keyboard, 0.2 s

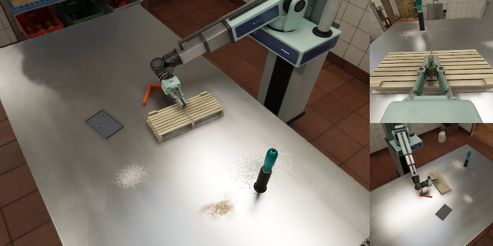R -11 915 920, 47 16 -86, -88 0 -48, 6. Base. Camera 987, 0 75 66, 100 0 0

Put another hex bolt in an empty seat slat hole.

> f2 x6
